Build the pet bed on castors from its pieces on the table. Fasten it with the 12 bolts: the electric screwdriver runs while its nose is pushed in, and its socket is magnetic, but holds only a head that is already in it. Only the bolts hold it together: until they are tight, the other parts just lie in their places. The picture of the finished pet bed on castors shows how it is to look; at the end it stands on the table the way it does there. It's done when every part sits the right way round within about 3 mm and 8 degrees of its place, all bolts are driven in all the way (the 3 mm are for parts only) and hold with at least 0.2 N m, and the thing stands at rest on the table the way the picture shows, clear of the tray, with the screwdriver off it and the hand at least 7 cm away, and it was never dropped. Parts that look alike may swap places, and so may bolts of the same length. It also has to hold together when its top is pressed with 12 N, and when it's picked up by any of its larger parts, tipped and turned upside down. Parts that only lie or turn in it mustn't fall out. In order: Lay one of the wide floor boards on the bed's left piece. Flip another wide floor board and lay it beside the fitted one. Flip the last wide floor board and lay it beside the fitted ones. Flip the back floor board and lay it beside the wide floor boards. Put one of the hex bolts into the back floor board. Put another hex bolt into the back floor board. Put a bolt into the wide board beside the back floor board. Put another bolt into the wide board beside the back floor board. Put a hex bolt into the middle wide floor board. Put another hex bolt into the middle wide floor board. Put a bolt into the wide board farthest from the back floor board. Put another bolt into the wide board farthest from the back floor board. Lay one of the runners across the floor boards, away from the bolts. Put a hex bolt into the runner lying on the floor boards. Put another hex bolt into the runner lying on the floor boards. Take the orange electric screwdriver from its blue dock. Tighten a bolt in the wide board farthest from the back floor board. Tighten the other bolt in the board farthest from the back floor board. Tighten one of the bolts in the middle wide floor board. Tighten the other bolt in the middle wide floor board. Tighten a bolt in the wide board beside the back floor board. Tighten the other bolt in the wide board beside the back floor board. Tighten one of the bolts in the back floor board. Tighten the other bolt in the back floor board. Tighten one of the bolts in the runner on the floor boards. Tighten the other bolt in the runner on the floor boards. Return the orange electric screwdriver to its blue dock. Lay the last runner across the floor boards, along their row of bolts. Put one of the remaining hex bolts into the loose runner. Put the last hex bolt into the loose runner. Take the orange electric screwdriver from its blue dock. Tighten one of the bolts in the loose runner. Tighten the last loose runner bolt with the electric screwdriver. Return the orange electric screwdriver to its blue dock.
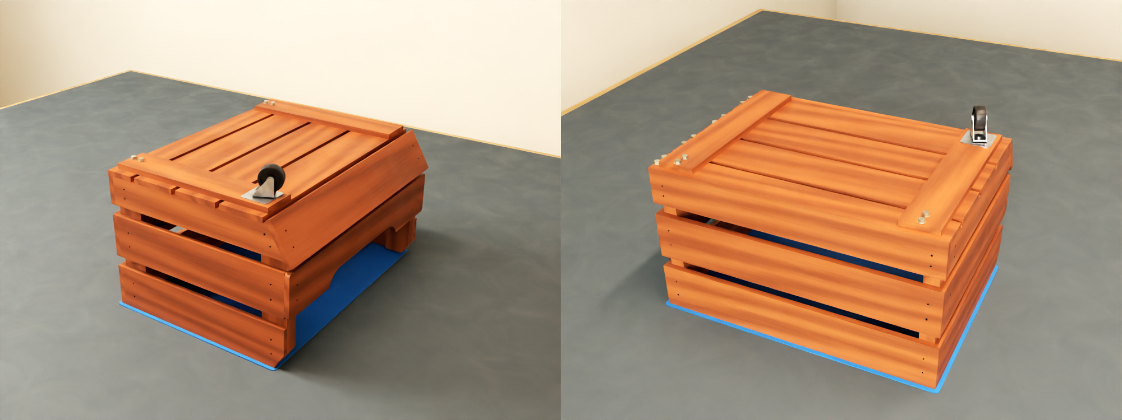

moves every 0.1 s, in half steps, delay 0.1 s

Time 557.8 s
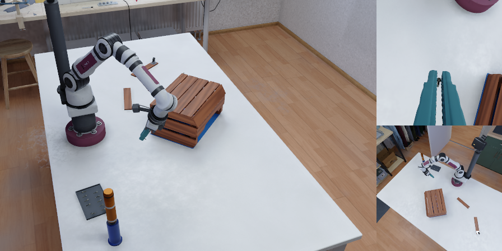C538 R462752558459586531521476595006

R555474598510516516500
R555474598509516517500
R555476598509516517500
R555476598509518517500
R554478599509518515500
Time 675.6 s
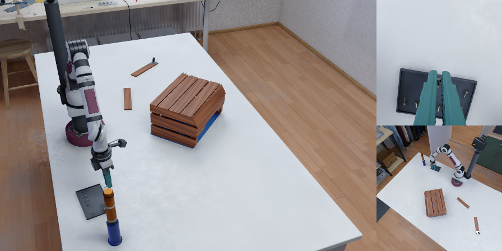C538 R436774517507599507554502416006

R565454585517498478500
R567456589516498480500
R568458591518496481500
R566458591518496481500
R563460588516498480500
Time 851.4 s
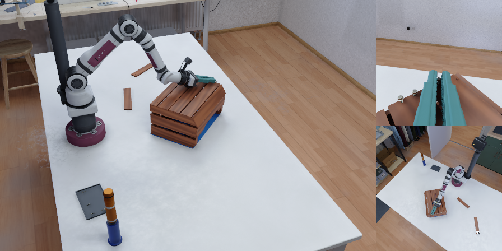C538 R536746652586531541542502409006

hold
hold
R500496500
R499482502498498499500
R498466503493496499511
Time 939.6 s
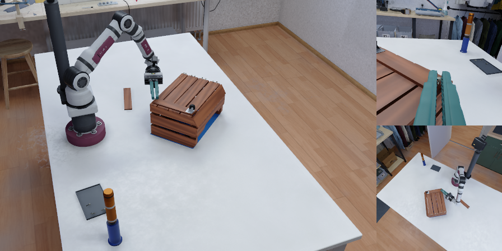C538 R470744610512516402401499488006

hold
hold
hold
hold
hold
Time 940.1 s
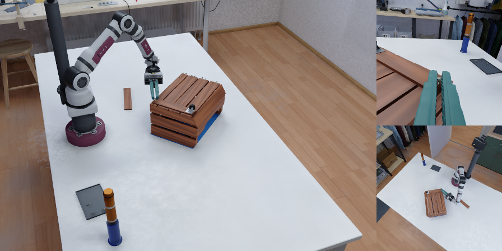C538 R470744610512516402401499488006

hold
hold
hold
hold
hold
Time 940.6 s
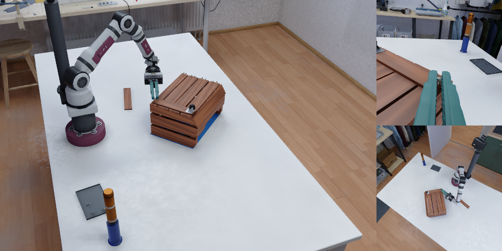C538 R470744610512516402401499488006

hold
hold
hold
hold
hold
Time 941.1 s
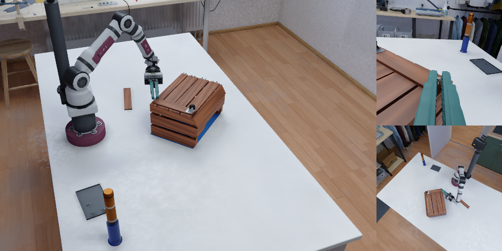C538 R470744610512516402401499488006

hold
hold
hold
hold
hold
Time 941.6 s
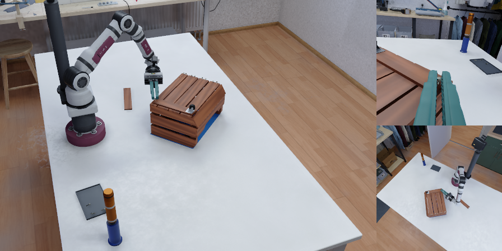C538 R470744610512516402401499488006

hold
hold
hold
hold
hold
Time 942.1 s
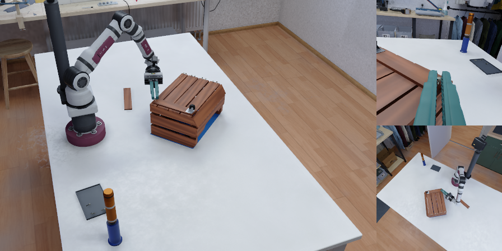C538 R470744610512516402401499488006

hold
hold
hold
hold
hold
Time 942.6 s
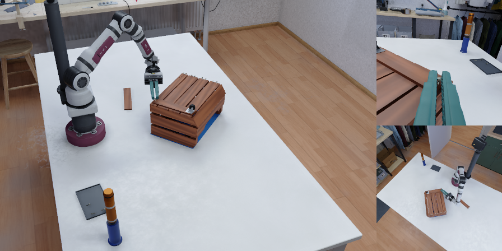C538 R470744610512516402401499488006

hold
hold
hold
hold
hold
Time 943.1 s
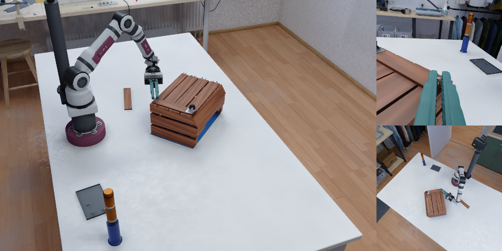C538 R470744610512516402401499488006

hold
hold
hold
hold
hold
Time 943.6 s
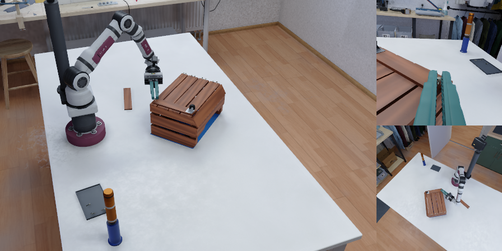C538 R470744610512516402401499488006

hold
hold
hold
hold
hold
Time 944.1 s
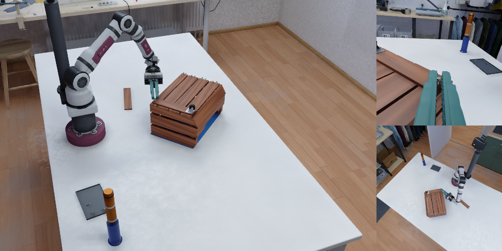C538 R470744610512516402401499488006

hold
hold
hold
hold
hold
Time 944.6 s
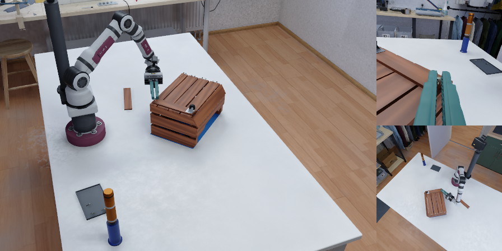C538 R470744610512516402401499488006

hold
hold
hold
hold
hold
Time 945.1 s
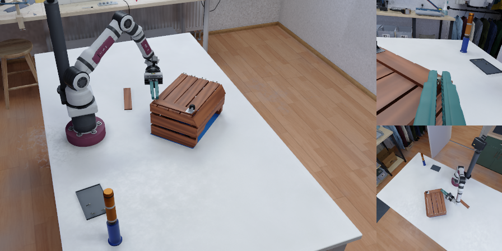C538 R470744610512516402401499488006

hold
hold
hold
hold
hold
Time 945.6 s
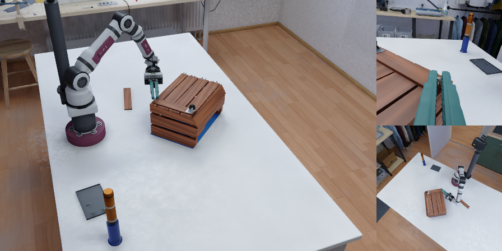C538 R470744610512516402401499488006

hold
hold
hold
hold
hold
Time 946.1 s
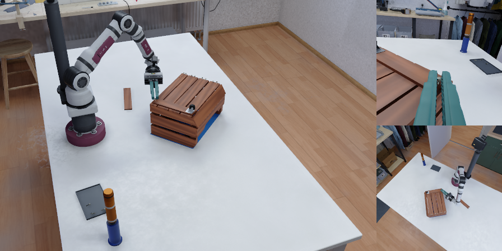C538 R470744610512516402401499488006

hold
hold
hold
hold
hold
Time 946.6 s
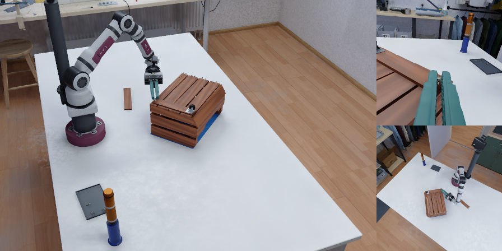C538 R470744610512516402401499488006

hold
hold
hold
hold
hold
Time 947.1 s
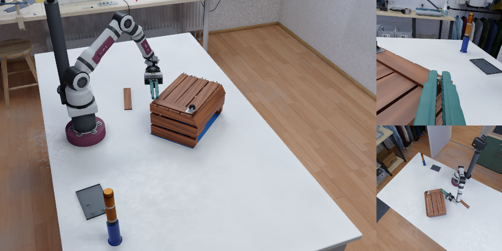C538 R470744610512516402401499488006

hold
hold
hold
hold
hold
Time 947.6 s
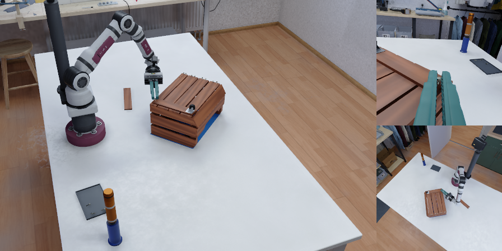C538 R470744610512516402401499488006

hold
hold
hold
hold
hold
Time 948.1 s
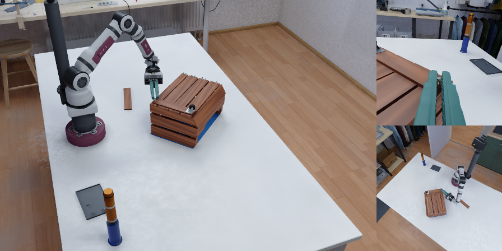C538 R470744610512516402401499488006

hold
hold
hold
hold
hold
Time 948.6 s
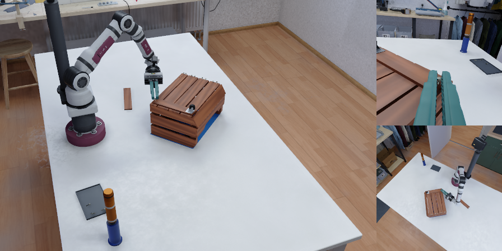C538 R470744610512516402401499488006

hold
hold
hold
hold
hold
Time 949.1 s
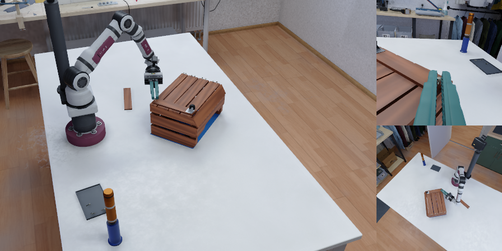C538 R470744610512516402401499488006

hold
hold
hold
hold
hold
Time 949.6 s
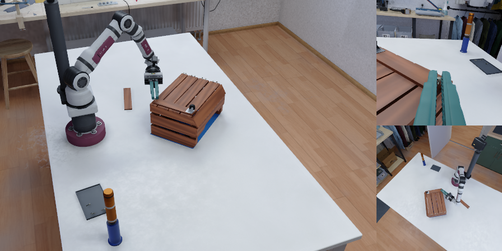C538 R470744610512516402401499488006

hold
hold
hold
hold
hold
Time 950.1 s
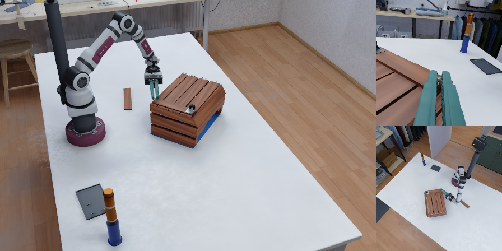C538 R470744610512516402401499488006

hold
hold
hold
hold
hold
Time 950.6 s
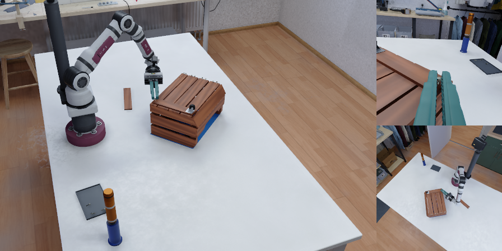C538 R470744610512516402401499488006

R500500500500498500514
R500500500500498500505
R500500500500500500500
hold
hold
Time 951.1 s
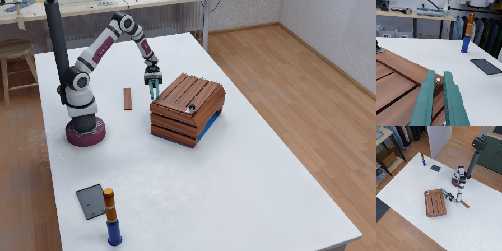C538 R470744610512516402401499488011

hold
R500498500
R500486500501502498500
R500474497504504498500
R499474492512508492500
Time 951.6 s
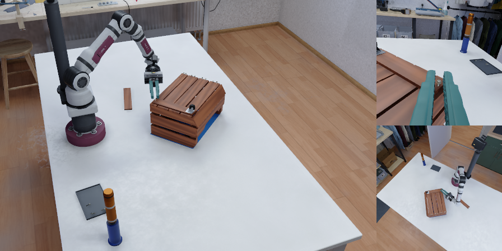C538 R470743610511517402401500488011

R497480482518514487500
R495488465524520483500
R493494448528522481500
R489502430528522481500
R489510417528520481500
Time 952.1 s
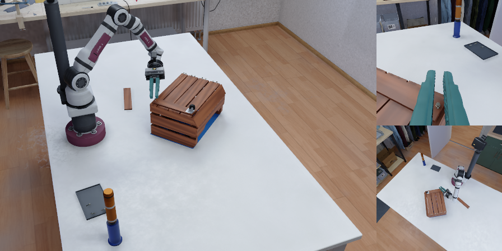C538 R469739601501535407401513504011

R488518406528520481500
R486522399528520481500
R483524397524520483500
R479526398522518485500
R475528400522516485500
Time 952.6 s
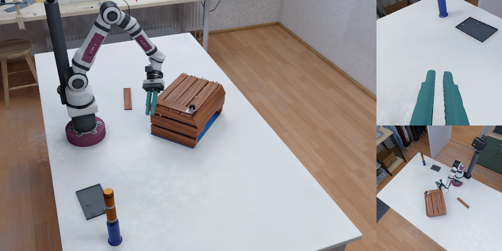C538 R466745574491559420407525529011

R472530401521516483500
R471532402520516485500
R468532403518514487500
R467530404518514487500
R464530404517514488500
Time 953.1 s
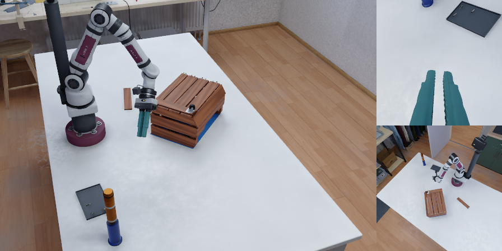C538 R459752551489573433415529545011

R460532406516512487500
R458534408516512487500
R452534413516512487500
R447534416516514490500
R444532417516514490500
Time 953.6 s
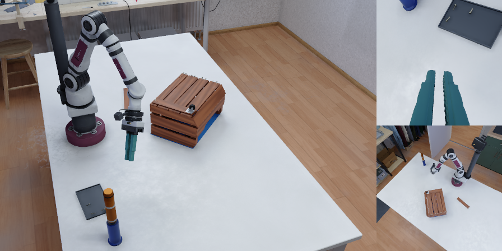C538 R449761527491584447425529559011

R443532414516512490500
R441534414516512487500
R437536416516514487500
R433538421517516488500
R433538426520516488500
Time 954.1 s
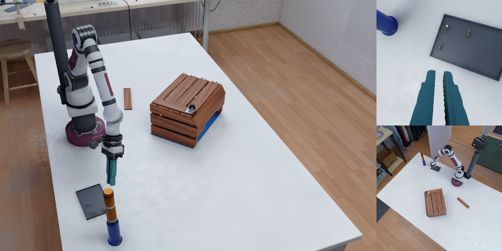C538 R434770506495592462436526573011

R433540434522518485500
R437542442524518483500
R450540457524518483500
R467536474522518485500
R484534488516514490500
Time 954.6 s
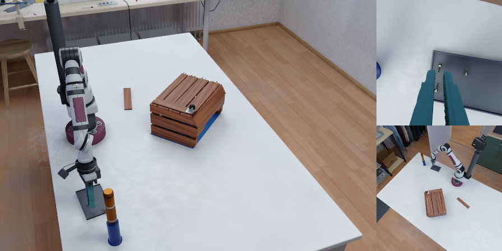C538 R419780491504598483452517586011

R495534493507506495500
R500522497501502498500
hold
hold
R500500500
hold
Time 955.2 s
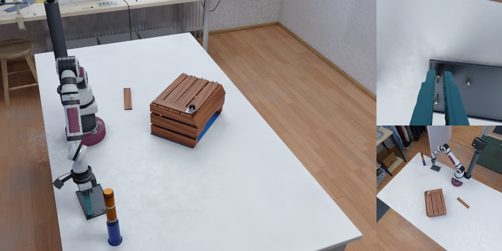C538 R418785490506599488457514589011

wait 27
R498504499
R500510497
R500512497
R501512498
R500510500
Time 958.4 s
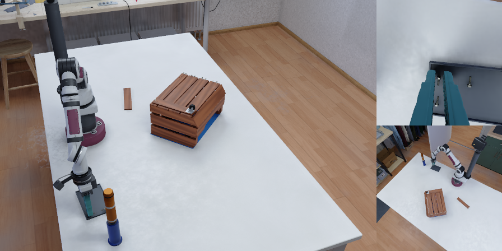C538 R418787489506599488457514589011

R500506500
hold
hold
R500502500500500500489
hold
hold
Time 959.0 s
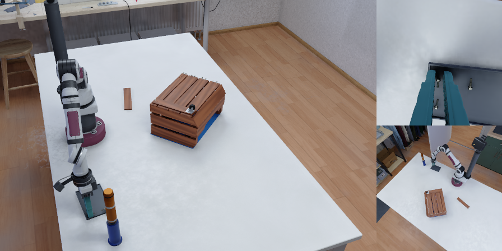C538 R418788489506599488457514589011

R500502500
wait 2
R500498500
R500492500
R500488500
R500486500
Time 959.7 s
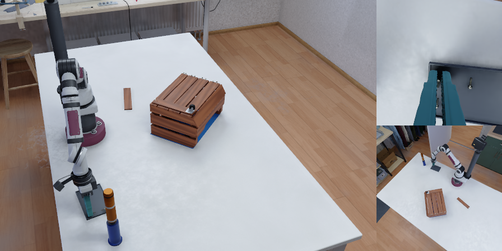C538 R418787489506599488457514589006

R500488500
hold
hold
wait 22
R500496503502504504500
R503490505505510509500
